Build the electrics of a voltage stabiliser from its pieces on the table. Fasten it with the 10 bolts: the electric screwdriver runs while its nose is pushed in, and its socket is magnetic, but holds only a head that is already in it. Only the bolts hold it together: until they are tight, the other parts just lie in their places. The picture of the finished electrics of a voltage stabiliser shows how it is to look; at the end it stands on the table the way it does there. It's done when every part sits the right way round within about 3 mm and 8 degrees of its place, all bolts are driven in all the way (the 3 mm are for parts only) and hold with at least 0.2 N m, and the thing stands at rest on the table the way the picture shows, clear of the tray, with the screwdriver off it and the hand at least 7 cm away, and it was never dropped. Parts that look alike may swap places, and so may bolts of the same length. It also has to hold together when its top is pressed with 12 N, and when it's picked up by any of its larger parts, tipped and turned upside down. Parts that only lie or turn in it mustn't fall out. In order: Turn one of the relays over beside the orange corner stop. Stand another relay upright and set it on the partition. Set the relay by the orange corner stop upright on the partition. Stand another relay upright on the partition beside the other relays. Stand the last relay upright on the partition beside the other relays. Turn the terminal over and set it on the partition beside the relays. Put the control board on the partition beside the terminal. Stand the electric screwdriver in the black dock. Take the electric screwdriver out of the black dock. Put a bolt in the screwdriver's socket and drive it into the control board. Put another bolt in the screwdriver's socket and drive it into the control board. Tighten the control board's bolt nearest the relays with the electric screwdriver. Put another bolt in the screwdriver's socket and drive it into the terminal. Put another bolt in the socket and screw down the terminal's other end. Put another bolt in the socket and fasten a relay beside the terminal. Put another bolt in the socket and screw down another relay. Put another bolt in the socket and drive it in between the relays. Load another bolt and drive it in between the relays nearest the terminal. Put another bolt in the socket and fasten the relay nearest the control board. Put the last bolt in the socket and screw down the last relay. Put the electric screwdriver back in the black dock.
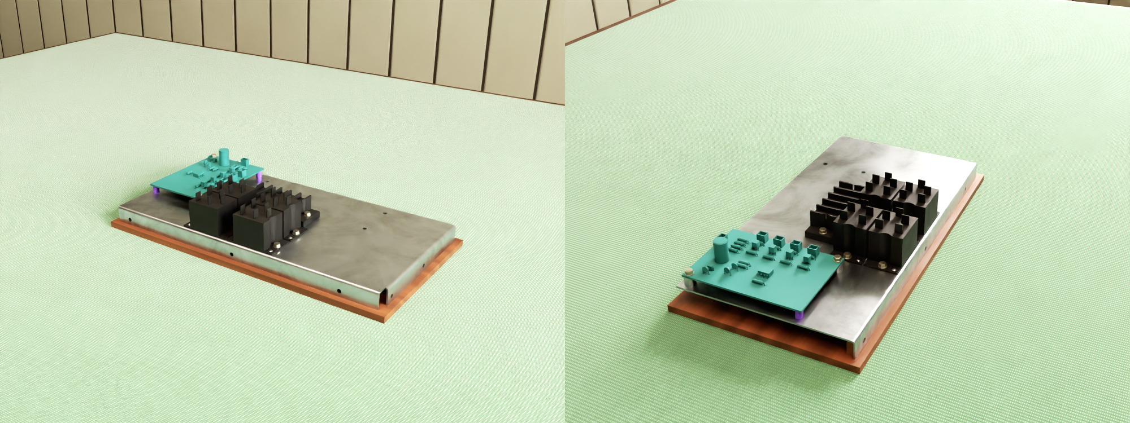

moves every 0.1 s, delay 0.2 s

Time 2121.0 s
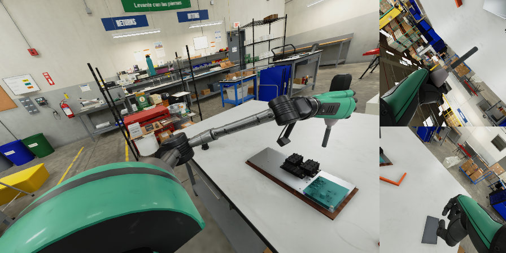C524 R626544197500600500576500565003t517534607i518560608m506543574r490541566l479539560e571543122 L608550351564511576425487565000t515438616i521453618m503472613r491465572l477464570e480560345 E564518

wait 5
L496499502499499500500
L488499507499497500500e489495502
L479498513500494500500m500501500
L471498519500492501500t511487492
L465499522499490501500
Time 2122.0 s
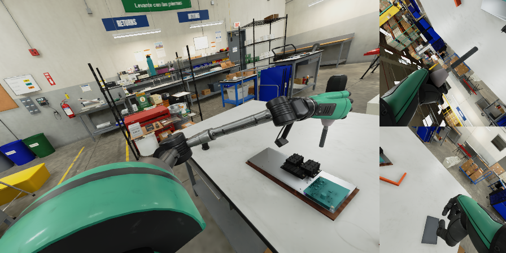C524 R626544197500600500576500565003t517534607i518560608m506543574r490541566l479539560e570543122 L606551352563511577424487564000t515438616i521453618m503472613r491465572l477464570e478559345 E564518

L461498525499488500500
L459498526499486500500
L457497527499484501500
L456496527499483501500
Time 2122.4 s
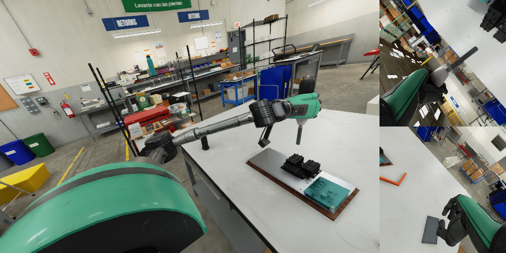C524 R626544197500600500576500565003t517534606i518560608m506543574r490541566l479539560e571543122 L590551363550511586415487551000t515438616i521453618m503472614r491465572l477464570e466556346 E564518

L456497528500483500500
L456497529500482500500
L457497528499482501500m500501498
L457497528499481501500
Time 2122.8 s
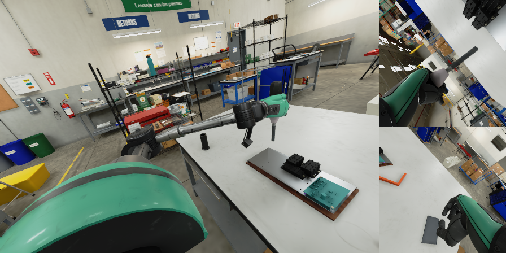C524 R626544197500600501576500565003t517534607i518560608m506543574r490541566l479539560e571543122 L572550375529511595405487530000t515438616i521453618m503472614r491465572l477464570e454548346 E564518

L457498530499481500500m500501499
L457498531499481500500
L457498529499481500500
L457498528499481500500
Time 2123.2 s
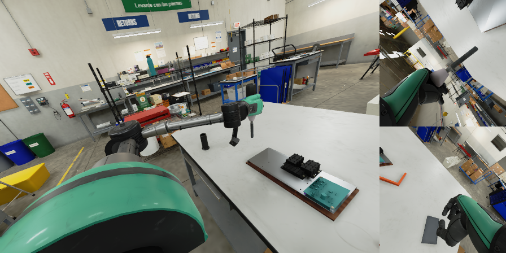C524 R626544197500600500576500565003t517534607i518560608m506543574r490541566l479539560e571543122 L553549388503511599401487505000t515438616i521453618m504472613r491465572l477464570e445539343 E564518

L457498528500481500500
L457497529500481501500e492494495
Re499499499 L458497529499482501500t512487491
L458497529499483500500
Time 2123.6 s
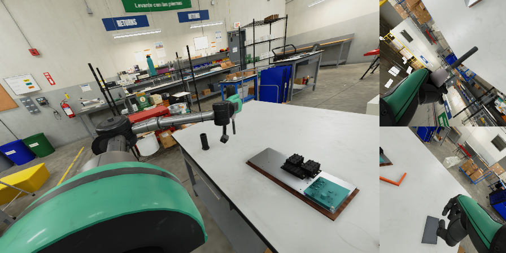C524 R626544197500600500576500565003t517534606i518560608m506543574r490541566l479539560e571543122 L537549398480511597402488482000t515438616i521453618m504472613r491465572l477464570e439532340 E564518

L456496529500483499500
L456498528499484500500
L457498528499485500500
L459499527499487500500
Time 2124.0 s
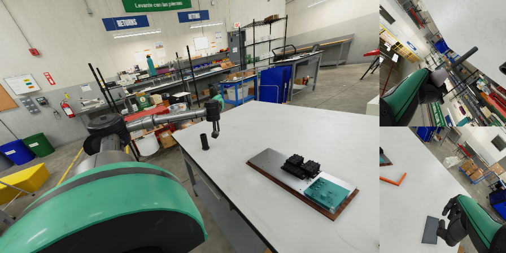C524 R626544197500600500576500565003t517534607i518560608m506543574r490541566l479539560e571543122 L516549412454511588411487456000t515438616i521453618m504472613r491465572l477464570e436529338 E564518

L463500525500488499500
L470503520500491499500
L478510515499493500500
L486514509499496500500
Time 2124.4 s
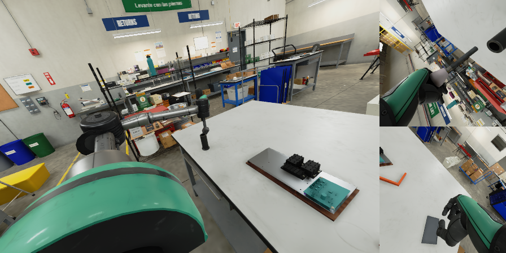C524 R626544197500600500576500565003t517534607i518560608m506543574r490541566l479539560e571543122 L499549423439511578421487440000t515438616i521453618m504472613r491465572l477464570e434526336 E564518

L494516505
L498511501
L500505500500500499500
L500500499
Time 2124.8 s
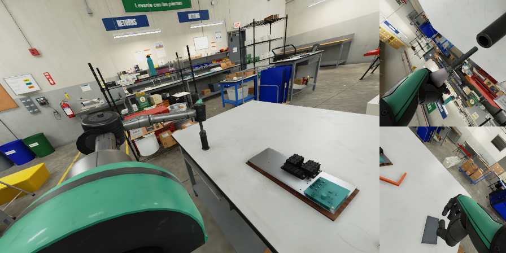C524 R626544197500600500576500565003t517534607i518560608m506543574r490541566l479539560e571543122 L494554427435511575424486436000t515438616i521453618m504472613r491465572l477464570e434527336 E564518

hold
L500499499499500499500
hold
hold
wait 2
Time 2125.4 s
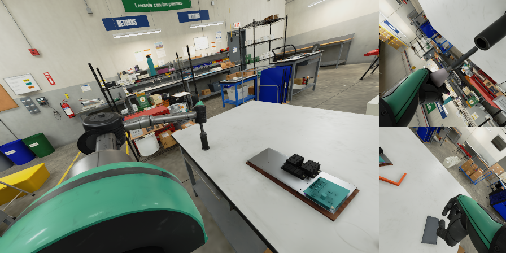C524 R626544197500600500576500565003t517534606i518560608m506543574r490541566l479539560e571543122 L494556427435512575424487436000t515438616i521453618m504472613r491465572l477464570e435527337 E564518

hold
L499498499500500499500
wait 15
Lm499501499
hold
hold
hold
hold
hold
hold
L501500499
L501502499
L502504500
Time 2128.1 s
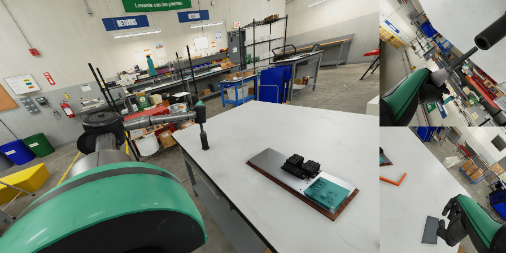C524 R626544197500600500576500565003t517534607i518560608m506543574r490541566l479539560e571543122 L494556427435511575424488436000t515438616i521453618m503472613r491465572l477464570e434527336 E564518

L501504500
L500505499
L500505499
L500504499
